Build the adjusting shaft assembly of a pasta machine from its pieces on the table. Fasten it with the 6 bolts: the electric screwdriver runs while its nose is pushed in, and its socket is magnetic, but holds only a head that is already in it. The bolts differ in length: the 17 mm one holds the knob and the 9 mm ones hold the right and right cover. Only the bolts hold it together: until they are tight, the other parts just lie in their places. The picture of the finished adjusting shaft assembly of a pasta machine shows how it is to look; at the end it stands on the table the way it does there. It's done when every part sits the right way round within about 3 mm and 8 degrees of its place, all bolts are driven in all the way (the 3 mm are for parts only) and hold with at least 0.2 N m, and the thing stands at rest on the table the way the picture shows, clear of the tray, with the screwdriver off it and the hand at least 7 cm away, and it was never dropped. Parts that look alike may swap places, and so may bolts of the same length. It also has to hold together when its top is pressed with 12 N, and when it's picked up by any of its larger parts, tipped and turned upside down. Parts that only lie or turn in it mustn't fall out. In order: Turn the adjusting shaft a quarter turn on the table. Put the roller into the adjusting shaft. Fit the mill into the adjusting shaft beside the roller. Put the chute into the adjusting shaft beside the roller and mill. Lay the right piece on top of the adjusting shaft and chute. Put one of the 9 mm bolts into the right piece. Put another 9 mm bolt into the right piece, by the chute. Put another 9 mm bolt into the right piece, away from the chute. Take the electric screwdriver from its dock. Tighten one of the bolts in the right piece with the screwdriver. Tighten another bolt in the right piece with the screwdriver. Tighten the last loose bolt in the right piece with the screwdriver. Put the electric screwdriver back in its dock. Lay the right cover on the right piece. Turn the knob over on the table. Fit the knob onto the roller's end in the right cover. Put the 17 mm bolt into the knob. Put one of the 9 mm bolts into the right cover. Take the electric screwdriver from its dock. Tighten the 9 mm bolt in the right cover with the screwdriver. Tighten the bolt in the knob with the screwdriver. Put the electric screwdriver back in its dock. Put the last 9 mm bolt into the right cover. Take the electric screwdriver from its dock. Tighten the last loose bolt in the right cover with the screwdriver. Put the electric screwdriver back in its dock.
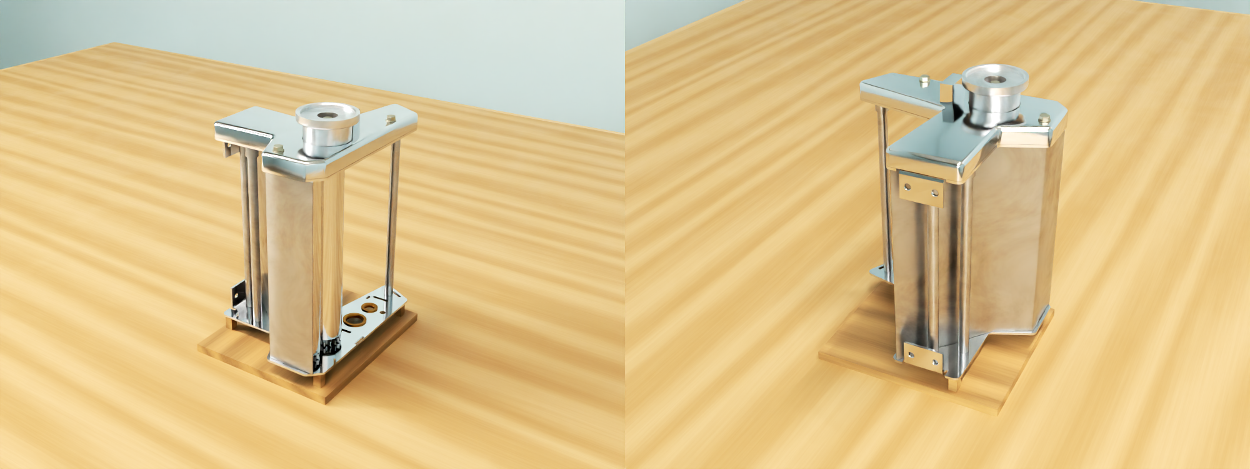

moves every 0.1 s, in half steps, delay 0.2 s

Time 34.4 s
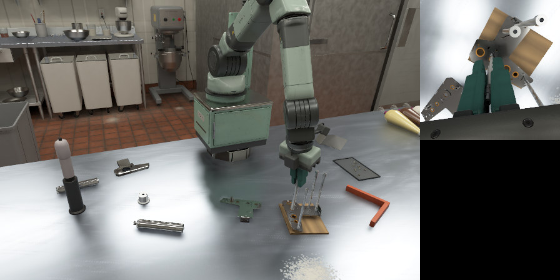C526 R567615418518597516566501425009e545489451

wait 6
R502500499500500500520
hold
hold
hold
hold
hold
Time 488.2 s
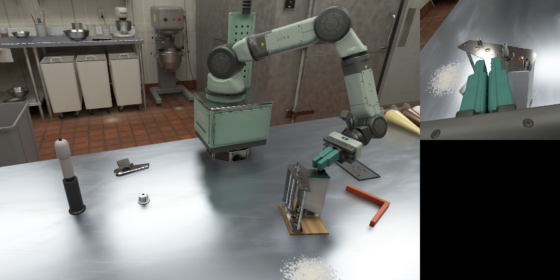C526 R577600418418528449447499585006e595514479

hold
R500502503
hold
R498502501
hold
R497502500
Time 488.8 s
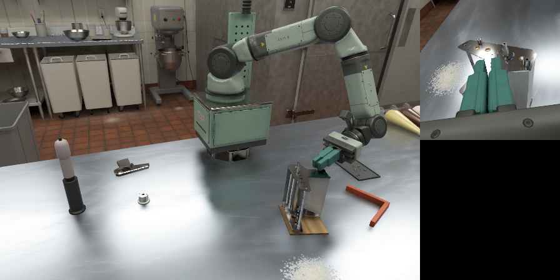C526 R577600418419528449447500585006e595514479

R499502498
hold
R500502497
hold
R502500499
hold
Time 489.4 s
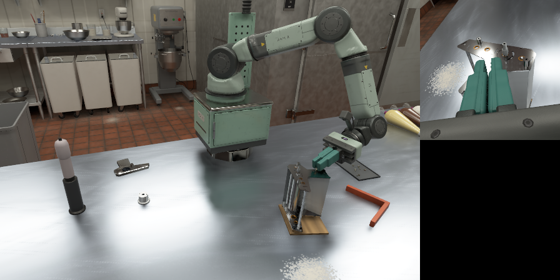C526 R577601418418528450447499585006e595514479

R501500502
hold
hold
hold
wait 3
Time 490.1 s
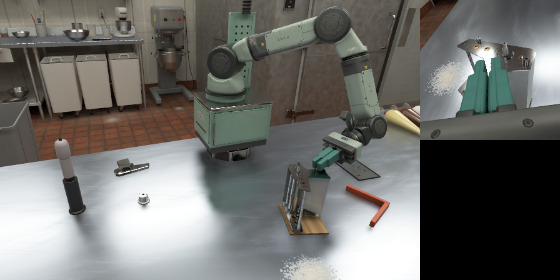C526 R577601418419528449447499585006e595514479

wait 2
R500502500
R500504500
R499506498
R499506498
R500504500
hold
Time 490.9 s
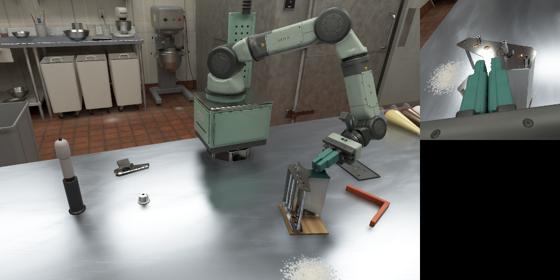C526 R577602418419528449447499585006e595515479

hold
R500502500
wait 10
R502502499
R503502500
hold
R501500502
hold
R498502501
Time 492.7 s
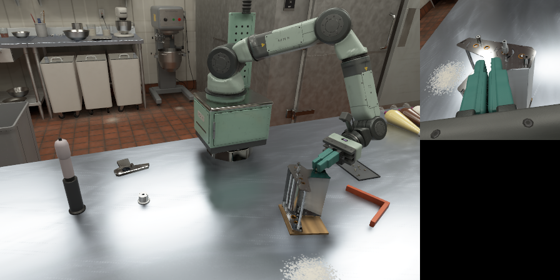C526 R577602418418528449447499585006e596515479

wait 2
R499502498
R500500497
hold
R500502497
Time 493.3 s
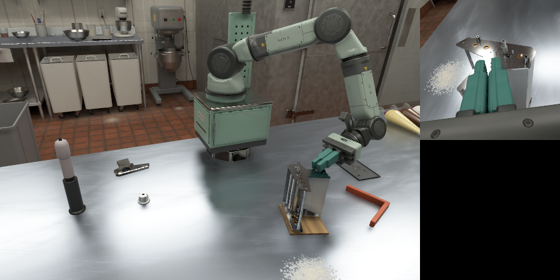C526 R577602418419528449447499585006e596515479

R502502499
hold
R502500499
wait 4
Re504502507
hold
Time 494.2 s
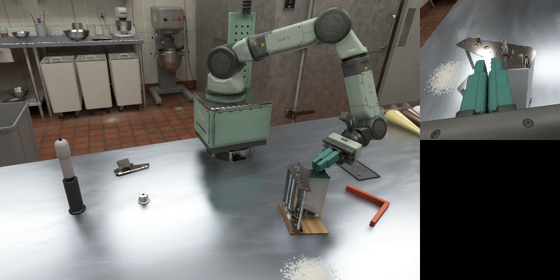C526 R577602418418528450447499585006e596515479

hold
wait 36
R500500500500500500514
R500500500500500500505
hold
